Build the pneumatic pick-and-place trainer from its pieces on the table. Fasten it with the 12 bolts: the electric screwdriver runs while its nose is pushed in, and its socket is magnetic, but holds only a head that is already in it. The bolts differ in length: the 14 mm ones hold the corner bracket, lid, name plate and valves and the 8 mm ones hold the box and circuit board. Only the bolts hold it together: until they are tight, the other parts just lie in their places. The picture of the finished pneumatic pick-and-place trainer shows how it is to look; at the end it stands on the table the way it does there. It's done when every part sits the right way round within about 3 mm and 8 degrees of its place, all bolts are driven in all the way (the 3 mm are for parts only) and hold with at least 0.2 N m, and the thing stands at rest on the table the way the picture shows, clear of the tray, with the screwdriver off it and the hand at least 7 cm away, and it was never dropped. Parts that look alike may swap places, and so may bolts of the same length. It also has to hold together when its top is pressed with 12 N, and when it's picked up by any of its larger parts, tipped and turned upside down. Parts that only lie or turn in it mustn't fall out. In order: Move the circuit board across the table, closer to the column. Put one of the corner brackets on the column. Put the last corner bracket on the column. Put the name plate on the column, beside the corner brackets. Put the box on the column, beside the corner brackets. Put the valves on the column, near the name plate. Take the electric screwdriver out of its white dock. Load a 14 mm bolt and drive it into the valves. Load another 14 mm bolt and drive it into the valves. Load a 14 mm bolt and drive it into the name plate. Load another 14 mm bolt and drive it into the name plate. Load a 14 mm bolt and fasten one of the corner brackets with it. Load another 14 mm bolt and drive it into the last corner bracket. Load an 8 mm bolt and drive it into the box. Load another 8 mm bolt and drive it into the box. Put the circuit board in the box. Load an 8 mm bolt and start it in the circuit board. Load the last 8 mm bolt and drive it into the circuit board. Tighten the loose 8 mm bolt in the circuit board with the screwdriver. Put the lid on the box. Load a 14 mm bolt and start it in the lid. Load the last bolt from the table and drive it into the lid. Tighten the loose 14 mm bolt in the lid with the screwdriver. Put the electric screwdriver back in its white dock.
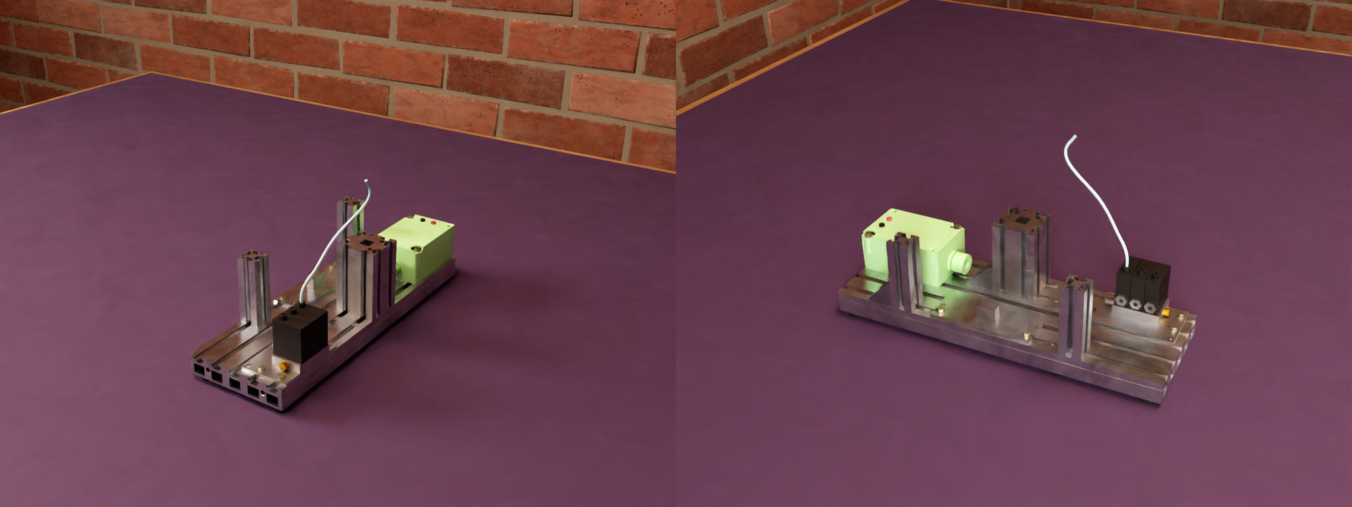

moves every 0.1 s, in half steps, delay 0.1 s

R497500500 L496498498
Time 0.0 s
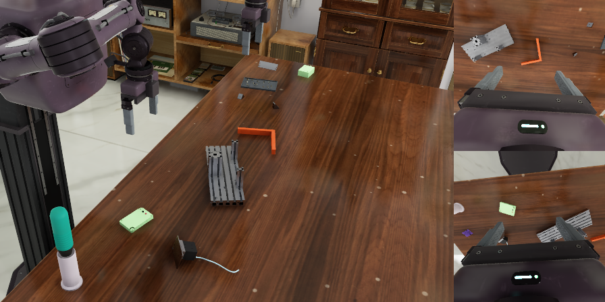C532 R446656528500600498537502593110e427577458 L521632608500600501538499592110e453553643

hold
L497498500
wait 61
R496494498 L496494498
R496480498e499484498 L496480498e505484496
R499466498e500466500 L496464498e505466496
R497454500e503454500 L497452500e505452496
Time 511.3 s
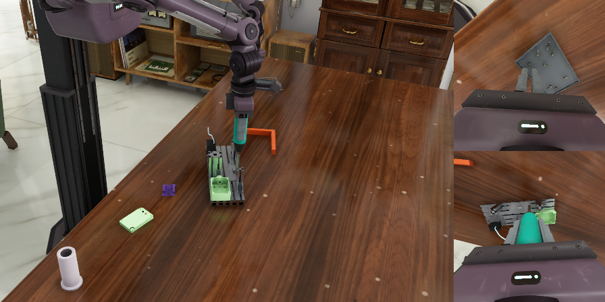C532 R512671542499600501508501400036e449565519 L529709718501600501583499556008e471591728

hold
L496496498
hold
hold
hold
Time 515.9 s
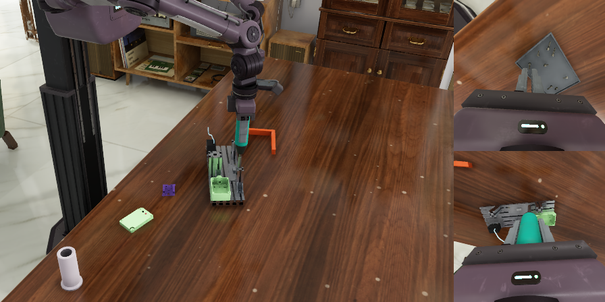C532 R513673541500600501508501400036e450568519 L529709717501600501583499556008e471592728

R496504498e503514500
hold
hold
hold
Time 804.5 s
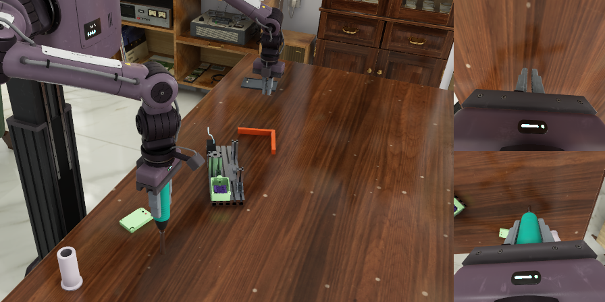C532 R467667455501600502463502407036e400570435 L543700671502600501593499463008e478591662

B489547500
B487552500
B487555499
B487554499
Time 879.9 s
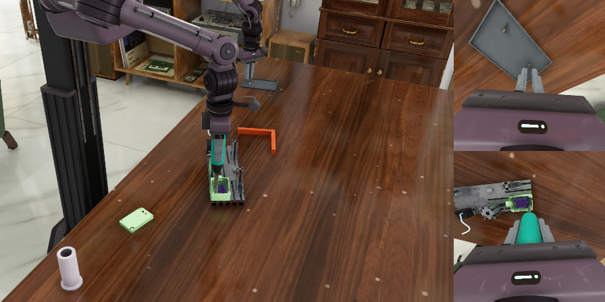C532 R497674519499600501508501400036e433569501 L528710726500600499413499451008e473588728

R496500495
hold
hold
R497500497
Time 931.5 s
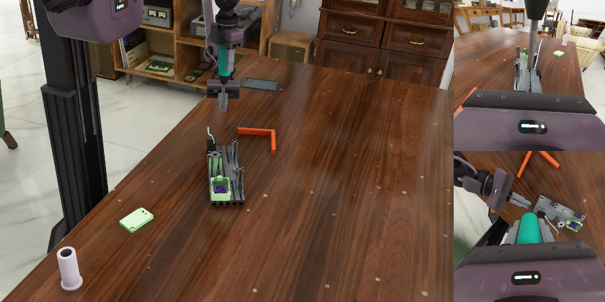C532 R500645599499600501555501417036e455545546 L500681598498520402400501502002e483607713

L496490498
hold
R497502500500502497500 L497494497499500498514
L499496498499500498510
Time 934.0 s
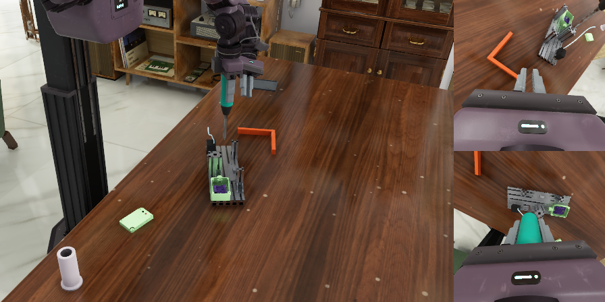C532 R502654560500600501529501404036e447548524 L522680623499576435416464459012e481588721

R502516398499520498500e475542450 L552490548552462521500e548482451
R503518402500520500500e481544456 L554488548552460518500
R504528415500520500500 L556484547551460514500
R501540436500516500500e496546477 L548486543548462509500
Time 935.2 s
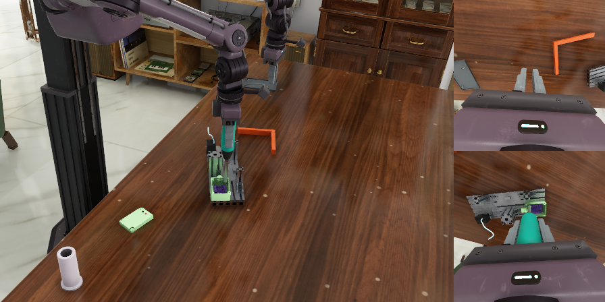C532 R503671531500600501508501400036e441565508 L543676644501600499462499408012e499580697

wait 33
R494498500
R486498499
R480498498
R477498498 L496498501
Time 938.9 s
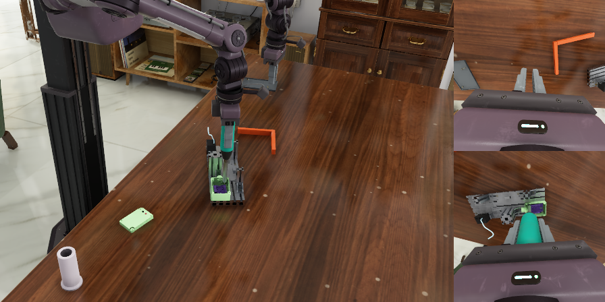C532 R502671531500600501508501400036e440565508 L543676643501600499462499408012e499580697

R483500499
R492500499
R496500501
hold
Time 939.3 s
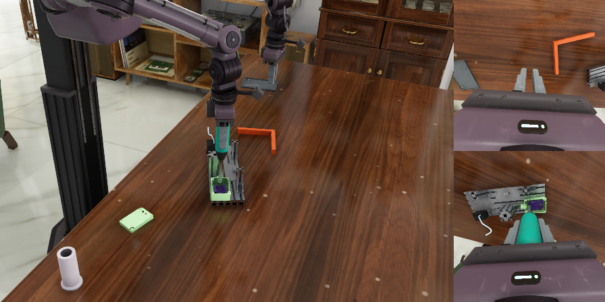C532 R499672531500600501508501400036e438565506 L543676644501600499462499408012e499580697

hold
hold
hold
hold
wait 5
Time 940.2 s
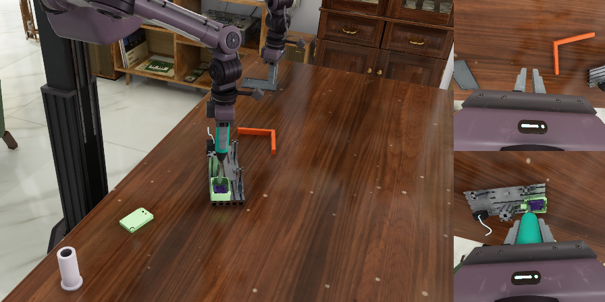C532 R499672531500600501508501400036e438565506 L543676644501600499462499408012e499580697

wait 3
R497498500
R497502500
R497502500
R497502500
R497500500
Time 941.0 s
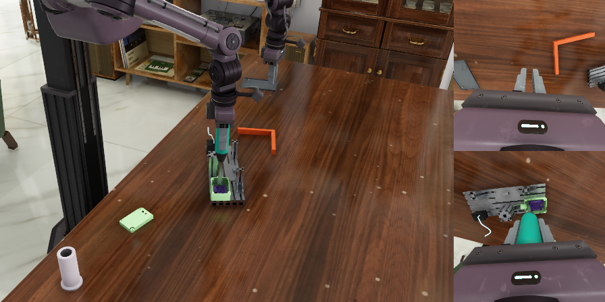C532 R500673531500600501508501400036e439566506 L543676644501600499462499408012e499580697

hold
hold
hold
R500496500
hold
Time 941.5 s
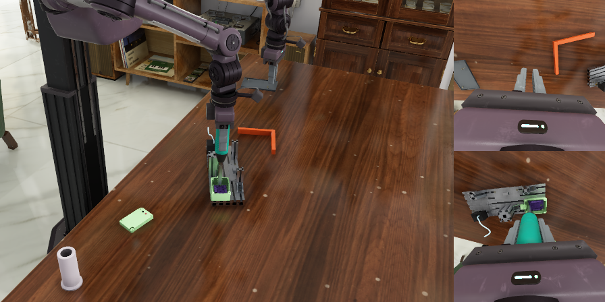C532 R499673531500600501508501400036e439566506 L543676644501600499462499408012e499580697

R500496500
R502496499
hold
hold
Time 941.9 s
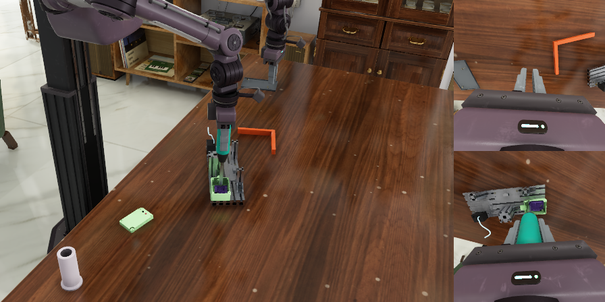C532 R500673531500600501508501400036e439566507 L543676644501600499462499408012e499580697

R497494500
R497490500
R497488500
R497488500
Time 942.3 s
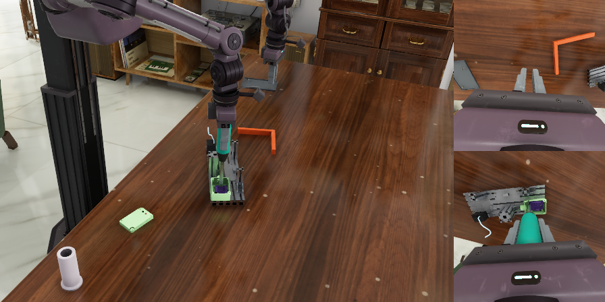C532 R500673531500600501508501400036e439566507 L543676644501600499462499408012e499580697

R500490500
R506492500
R511494504
R514496504
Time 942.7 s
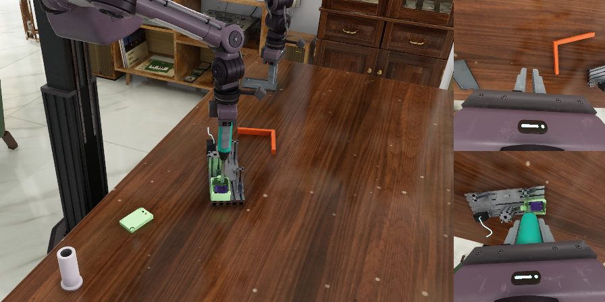C532 R502671531500600501508501400036e439565507 L543676644501600499462499408012e499580697

R508498503
hold
R497496500
hold
hold
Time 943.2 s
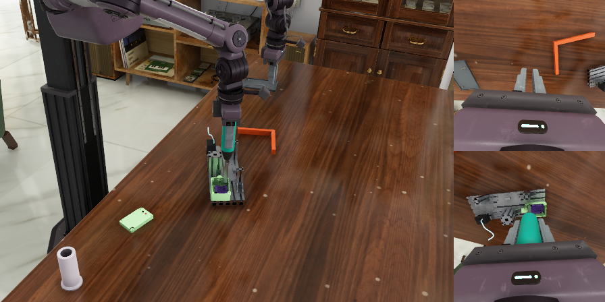C532 R504671531500600501508501400036e441566508 L543676644501600499462499408012e499580697

hold
hold
hold
hold
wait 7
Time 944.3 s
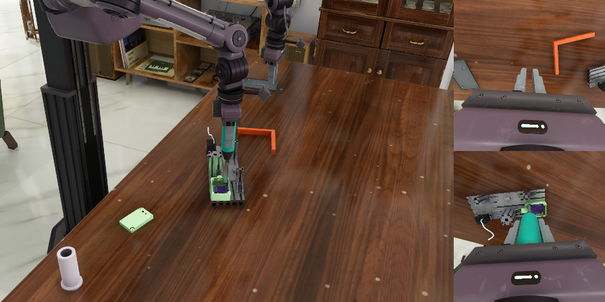C532 R504671531500600501508501400036e441566508 L543676644501600499462499408012e499580697

hold
hold
hold
hold
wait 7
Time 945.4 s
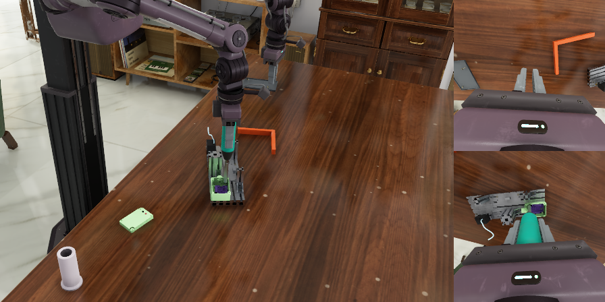C532 R504671531500600501508501400036e441566508 L543676644501600499462499408012e499580697

hold
hold
hold
hold
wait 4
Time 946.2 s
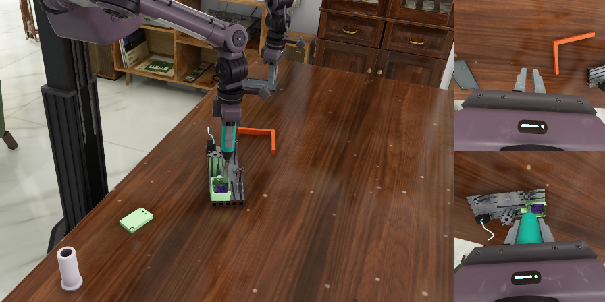C532 R504671531500600501508501400036e441566508 L543676644501600499462499408012e499580697

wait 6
R493494498
R487494498
R485496497
R485498497
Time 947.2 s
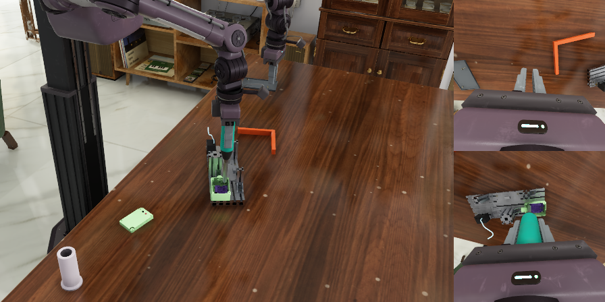C532 R503671531500600501508501400036e440565508 L543676644501600499462499408012e499580697

R489500499
R494502500
hold
hold
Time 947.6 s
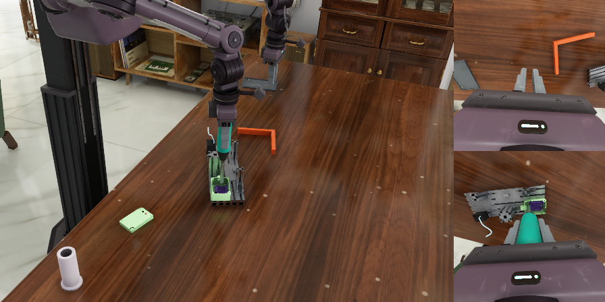C532 R501672531500600501508501400036e439566507 L543676644501600499462499408012e499580697

hold
hold
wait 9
R497498500
R497500500
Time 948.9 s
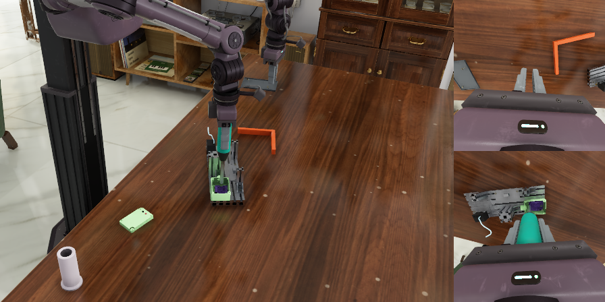C532 R501672531500600501508501400036e439566507 L543676644501600499462499408012e499580697

R497502500
R497502500
R496502498
hold
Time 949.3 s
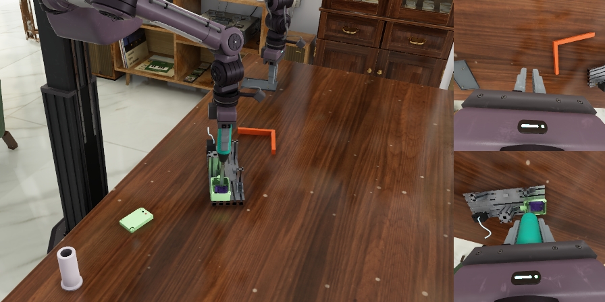C532 R501673531500600501508501400036e439566507 L543676644501600499462499408012e499580697

hold
R496496501
R493496501
R493496501
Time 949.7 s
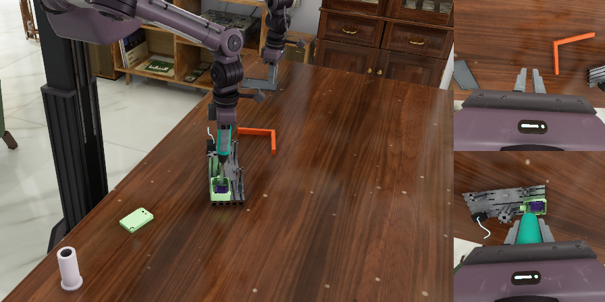C532 R500674531500600501508501400036e439566507 L543676644501600499462499408012e499580697

hold
R493496501
R491496502
hold
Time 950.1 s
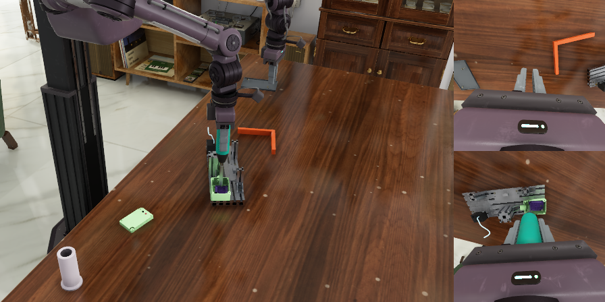C532 R500673531501600501508501400036e439566506 L543676644501600499462499408012e499580697

hold
R496494501
R496490501
R497488500
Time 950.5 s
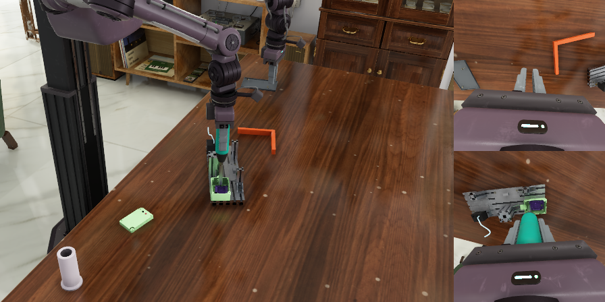C532 R500673531501600501508501400036e438566506 L543676644501600499462499408012e499580697

R500488500
R508490501
R514492501
R517496501
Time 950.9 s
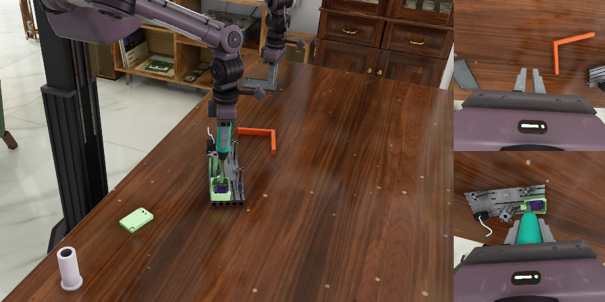C532 R501672531500600501508501400036e439565506 L543676644501600499462499408012e499580697

R514496501
hold
hold
hold
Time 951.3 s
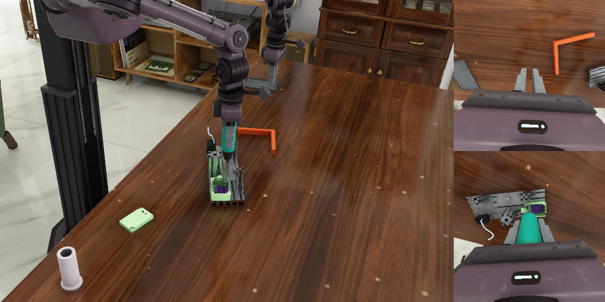C532 R504672531500600501508501400036e441566508 L543676644501600499462499408012e499580697

hold
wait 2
R497498500
hold
hold
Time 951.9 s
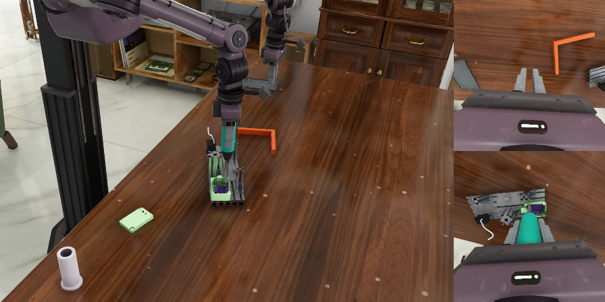C532 R504672531500600501508501400036e441566508 L543676644501600499462499408012e499580697

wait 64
R497492500
R497490500
R498490501
R497492500
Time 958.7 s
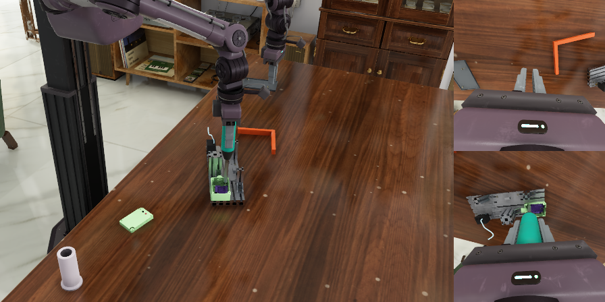C532 R504671531500600501508501400036e441566508 L543676644501600499462499408012e499580697

R494492500
R489494499
R487496498
R486500496
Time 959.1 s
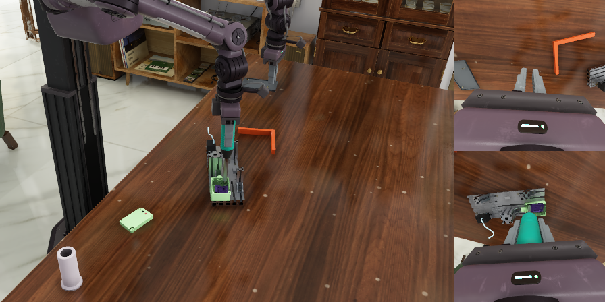C532 R503670531500600501508501400036e440565508 L543676644501600499462499408012e499580697

R490504498
R494506500
R497502500
R497500500
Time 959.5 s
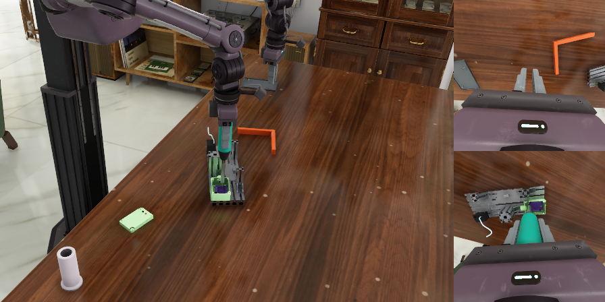C532 R501672531500600501508501400036e439566507 L543676644501600499462499408012e499580697

hold
hold
hold
hold
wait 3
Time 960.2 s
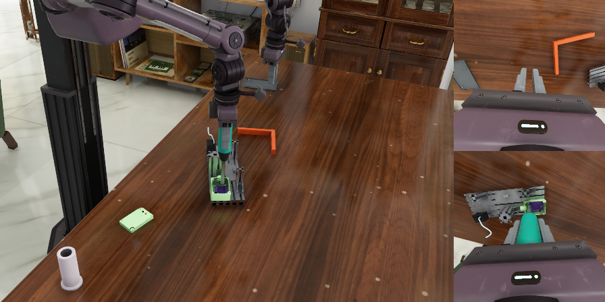C532 R501672531500600501508501400036e439566507 L543676644501600499462499408012e499580697

hold
hold
hold
hold
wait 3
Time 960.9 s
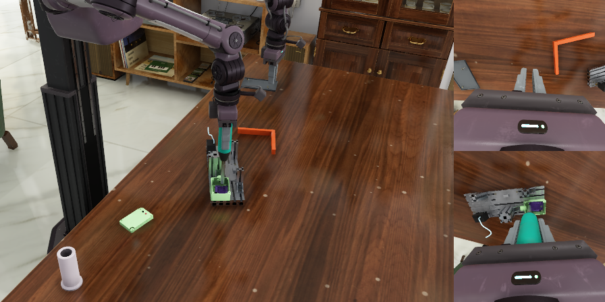C532 R501672531500600501508501400036e439566507 L543676644501600499462499408012e499580697

hold
hold
hold
hold
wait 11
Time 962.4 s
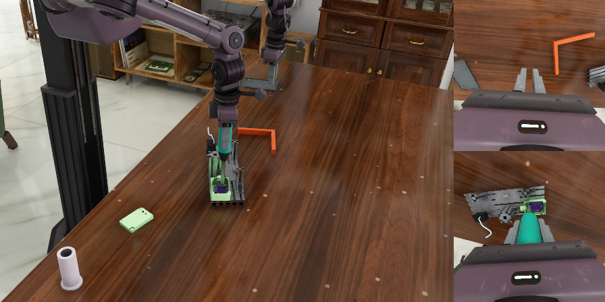C532 R501672531500600501508501400036e439566507 L543676644501600499462499408012e499580697

hold
hold
hold
hold
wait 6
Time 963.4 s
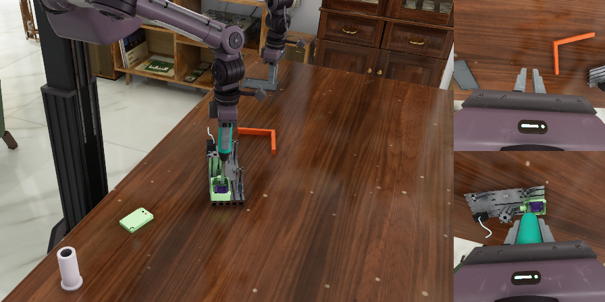C532 R501672531500600501508501400036e439566507 L543676644501600499462499408012e499580697

hold
hold
hold
hold
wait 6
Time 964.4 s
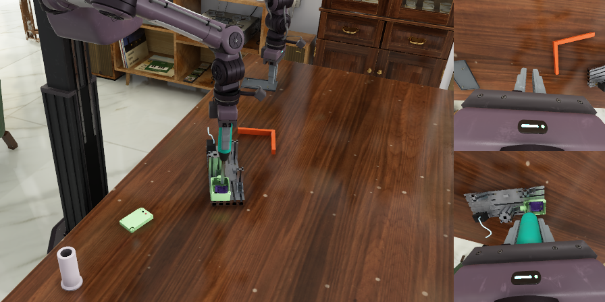C532 R501672531500600501508501400036e439566507 L543676644501600499462499408012e499580697

hold
hold
hold
hold
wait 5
